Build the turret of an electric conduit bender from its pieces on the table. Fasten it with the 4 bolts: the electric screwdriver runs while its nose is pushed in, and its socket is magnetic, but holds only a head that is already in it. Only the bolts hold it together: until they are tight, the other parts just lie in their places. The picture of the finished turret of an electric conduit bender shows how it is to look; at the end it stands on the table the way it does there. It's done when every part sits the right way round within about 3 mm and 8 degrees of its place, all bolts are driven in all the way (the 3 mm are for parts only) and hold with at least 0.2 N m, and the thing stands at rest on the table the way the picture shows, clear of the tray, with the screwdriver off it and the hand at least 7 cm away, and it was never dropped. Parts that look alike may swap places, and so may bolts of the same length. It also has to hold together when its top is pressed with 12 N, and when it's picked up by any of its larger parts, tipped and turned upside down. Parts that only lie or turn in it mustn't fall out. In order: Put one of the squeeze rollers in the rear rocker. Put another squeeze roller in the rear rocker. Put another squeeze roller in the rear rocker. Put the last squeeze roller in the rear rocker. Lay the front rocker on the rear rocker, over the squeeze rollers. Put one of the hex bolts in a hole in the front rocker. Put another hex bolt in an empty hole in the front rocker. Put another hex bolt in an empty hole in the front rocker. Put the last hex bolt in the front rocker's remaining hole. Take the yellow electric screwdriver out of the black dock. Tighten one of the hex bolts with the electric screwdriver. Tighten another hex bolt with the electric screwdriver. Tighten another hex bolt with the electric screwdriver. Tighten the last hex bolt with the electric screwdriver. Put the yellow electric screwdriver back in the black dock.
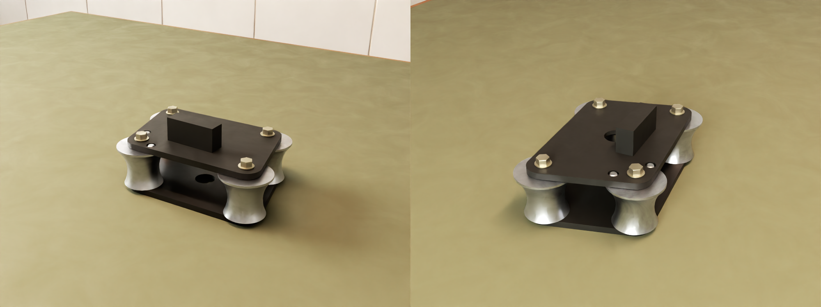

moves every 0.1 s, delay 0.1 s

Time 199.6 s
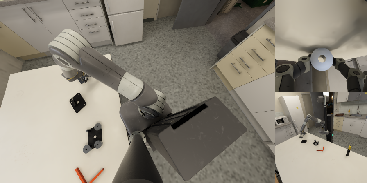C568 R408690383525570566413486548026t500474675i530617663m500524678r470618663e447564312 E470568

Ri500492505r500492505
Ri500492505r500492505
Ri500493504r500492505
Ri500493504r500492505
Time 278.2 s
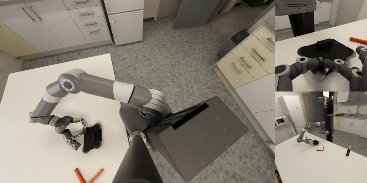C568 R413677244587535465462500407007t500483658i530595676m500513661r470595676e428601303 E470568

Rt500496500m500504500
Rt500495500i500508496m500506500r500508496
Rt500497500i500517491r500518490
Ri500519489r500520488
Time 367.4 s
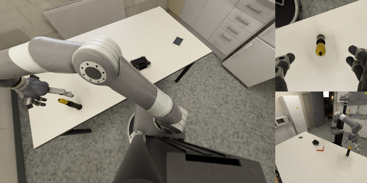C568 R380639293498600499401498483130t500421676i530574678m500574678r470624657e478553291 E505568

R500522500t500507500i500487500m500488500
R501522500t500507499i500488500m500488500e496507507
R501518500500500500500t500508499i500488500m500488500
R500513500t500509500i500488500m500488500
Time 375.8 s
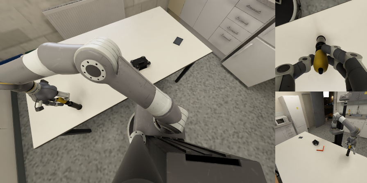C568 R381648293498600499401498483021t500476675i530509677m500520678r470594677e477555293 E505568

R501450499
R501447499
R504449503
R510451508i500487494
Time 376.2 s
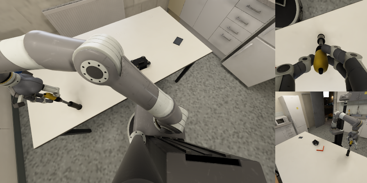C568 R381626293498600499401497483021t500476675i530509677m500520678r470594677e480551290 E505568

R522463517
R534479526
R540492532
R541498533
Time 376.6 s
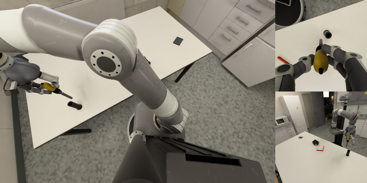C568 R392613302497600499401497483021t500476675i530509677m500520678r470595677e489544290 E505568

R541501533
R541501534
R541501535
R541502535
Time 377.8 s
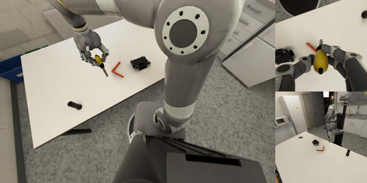C568 R447616346498600499401498483021t500476675i530508677m500520677r470595677e525527289 E505568

R541502534
R541501533
R541501533
R542502534
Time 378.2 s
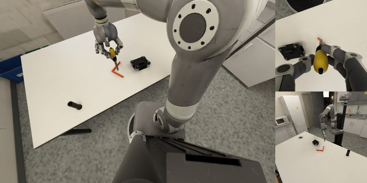C568 R466617361498600499401498483021t500476675i530508677m500520677r470595677e530526290 E505568

R541503534
R540502534
R540502533
R540502533
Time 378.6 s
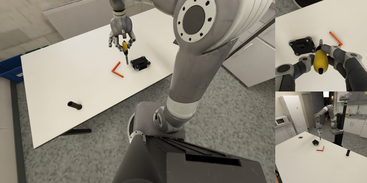C568 R484619376498600499401498483021t500476675i530508677m500520677r470595677e534527293 E505568

R536507529
R528513523
R520518515
R512522509
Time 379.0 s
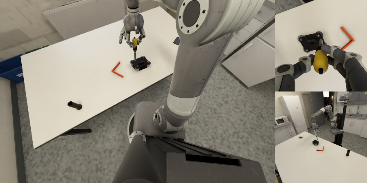C568 R498623388498600498401498483021t500476675i530508677m500520677r470594677e537529300 E505568

R506520504
R503516501
R501509500
Ri500488495
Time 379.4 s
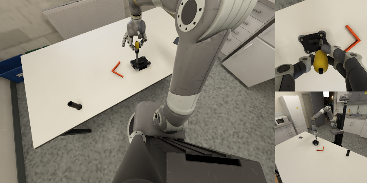C568 R501632390498600498401498483021t500476675i530508677m500520677r470594677e538531303 E505568

hold
R500499499
hold
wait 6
R501500497
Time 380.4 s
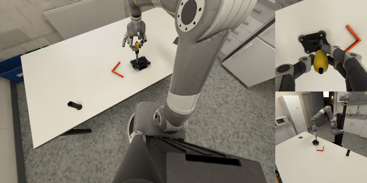C568 R501632390498600499401498483021t500476675i530508677m500520677r470595677e538531303 E505568

R502503491
R503506487501500501500
R504508486
R503509489501500500500
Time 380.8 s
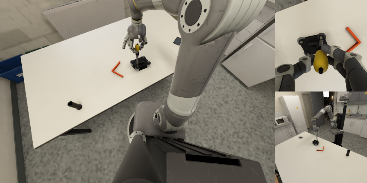C568 R502634386498600500401498483021t500476675i530508677m500520677r470595677e538530301 E505568

R501508495
R500506498
R500505500
R500504500
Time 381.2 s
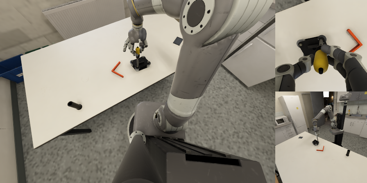C568 R502638384498600501401498483021t500476675i530508677m500520677r470595677e539529298 E505568

R498504499
R497503499
R497502499
R498502499
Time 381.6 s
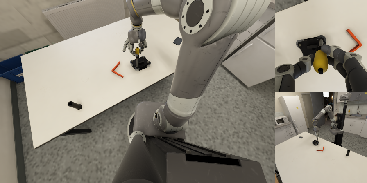C568 R501638384498600500401498483021t500476675i530508677m500520677r470595677e538529299 E505568

hold
R501501500
R501501500
hold
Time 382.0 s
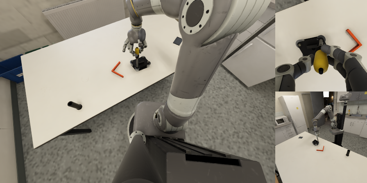C568 R501638384498600500401498483021t500476675i530508677m500520677r470594677e538529299 E505568

hold
hold
R500502500
R500504500
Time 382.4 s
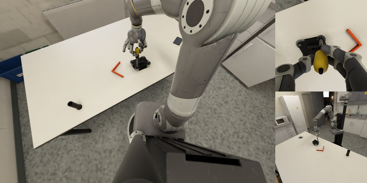C568 R501638384498600500401498483021t500476675i530508677m500520677r470595677e538529299 E505568

R500505500
R500505500
R500505500m500483494
R500505500
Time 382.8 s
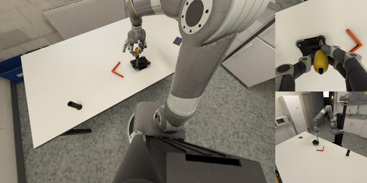C568 R501639384498600500401498483021t500476675i530508677m500520677r470595677e538529299 E505568

R500504500
R500504499
R500505500
R500505500
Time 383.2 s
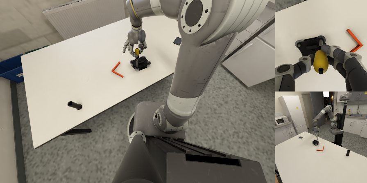C568 R501640384498600500401498483021t500476675i530508677m500520677r470595677e538529300 E505568

hold
R501505500m500483493
hold
R500505500
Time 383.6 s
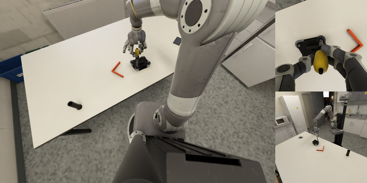C568 R501641384498600501401498483021t500476675i530508677m500520677r470594677e538529300 E505568

R500506499
hold
hold
R500506500
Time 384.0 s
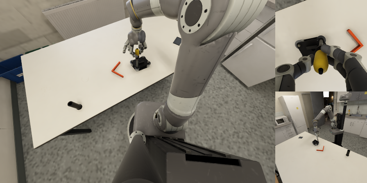C568 R501641384498600501401498483020t500476675i530508677m500520677r470595677e538529300 E505568

hold
R500506500
hold
hold
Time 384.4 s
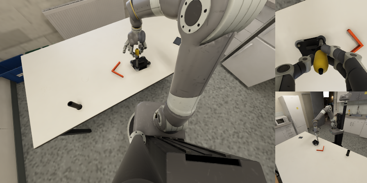C568 R501641384498600501401498483020t500476675i530508677m500520677r470595677e538530301 E505568

R500506499
hold
hold
hold
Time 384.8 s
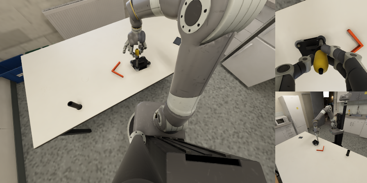C568 R501641384498600501401498483020t500476675i530508677m500520677r470595677e538530301 E505568

R501506500
hold
R500507500
hold
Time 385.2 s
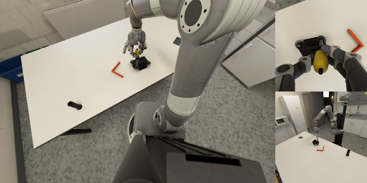C568 R501642384498600501401498483020t500476675i530508677m500520677r470595677e538530301 E505568

hold
hold
R500507499
hold
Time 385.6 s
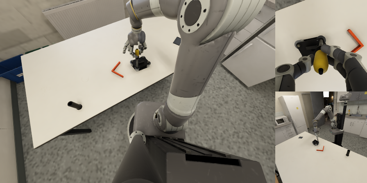C568 R501642384498600501401498483020t500476675i530508677m500520677r470595677e538530301 E505568

hold
hold
hold
hold
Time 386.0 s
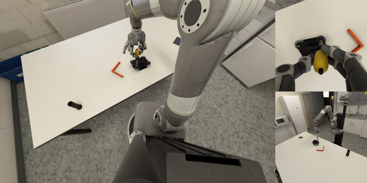C568 R501642384498600501401498483020t500476675i530506676m500520677r470594677e538530301 E505568

R500506500i500491496
hold
hold
hold
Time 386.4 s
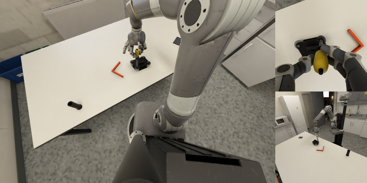C568 R501642384498600500401498483020t500476675i530507677m500520677r470595677e538530301 E505568

hold
hold
hold
hold
hold
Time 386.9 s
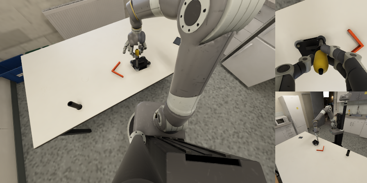C568 R501642384498600500401498483020t500476675i530507677m500520677r470595677e538530301 E505568

Re505501504
hold
R501507500
hold
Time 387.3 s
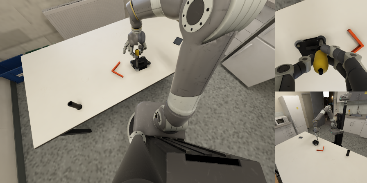C568 R501642384498600500401498483020t500476675i530507677m500520677r470595677e539530302 E505568

hold
hold
hold
hold
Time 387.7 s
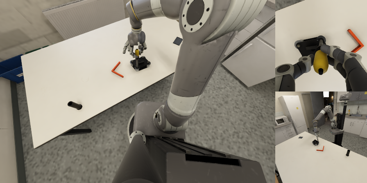C568 R501642384498600501401498483020t500476675i530507677m500520677r470594677e539530302 E505568

hold
hold
hold
hold
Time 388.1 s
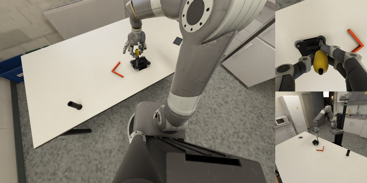C568 R501642384498600501401498483020t500476675i530507677m500520677r470595677e539530302 E505568

hold
hold
hold
hold
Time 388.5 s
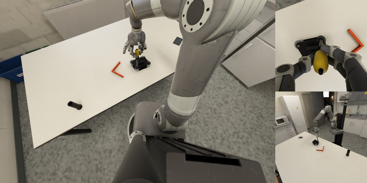C568 R501642384498600501401498483020t500476675i530507677m500520677r470595677e539530302 E505568

hold
hold
hold
hold
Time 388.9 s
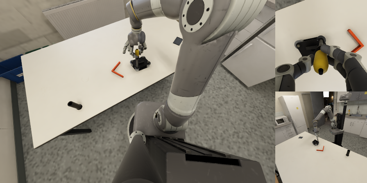C568 R501642384498600501401498483020t500476675i530507677m500520677r470595677e539530302 E505568

hold
hold
hold
hold
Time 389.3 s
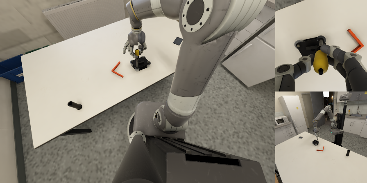C568 R501642384498600501401498483020t500476675i530507677m500520677r470595677e539530302 E505568

hold
hold
hold
hold
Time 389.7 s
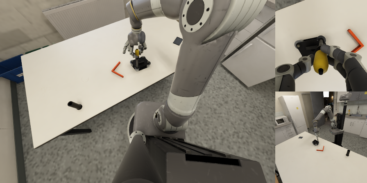C568 R501642384498600501401498483020t500476675i530507677m500520677r470594677e539530302 E505568

hold
hold
hold
hold
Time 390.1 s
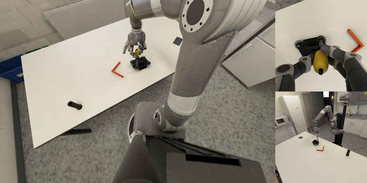C568 R501642384498600501401498483020t500476675i530507677m500520677r470595677e539530302 E505568

hold
hold
hold
hold
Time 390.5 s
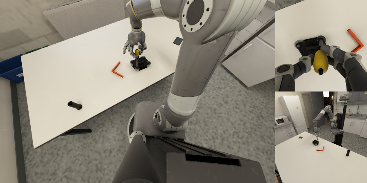C568 R501642384498600501401498483020t500476675i530507677m500520677r470595677e539530302 E505568

Ri500491497
hold
hold
R501500500t500517494
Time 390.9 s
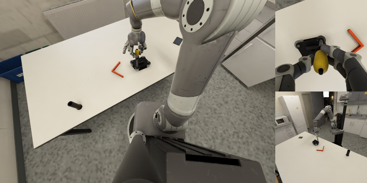C568 R501642384498600500401498483020t500476675i530507677m500520677r470595677e539530302 E505568

R501491500
R504482509
R509475523
R515478535i500490495
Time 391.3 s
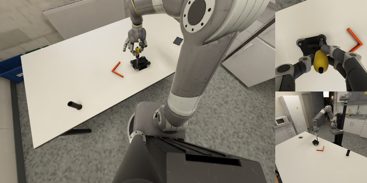C568 R502637386498600500401498483021t500476675i530507678m500520677r470595677e540530301 E505568

R518486543
R519491546
R518492545
R516497538
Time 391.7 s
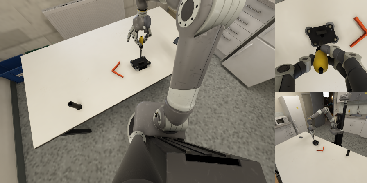C568 R510631405498600500401498483021t500476675i530507677m500520677r470594677e541535311 E505568

R513504530
R507508519
R503510508
R500507501
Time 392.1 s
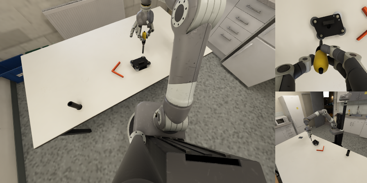C568 R515633416498600500401498483021t500476675i530507677m500520677r470594677e542543322 E505568

R500503499
hold
hold
hold
R500499500
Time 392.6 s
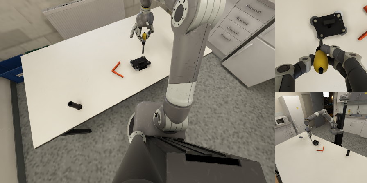C568 R515634417498600500401498483021t500476675i530507677m500520677r470595677e542543323 E505568

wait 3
R500499498
R501500493499500500500
R501502488
R501505486499500500500
R500506488
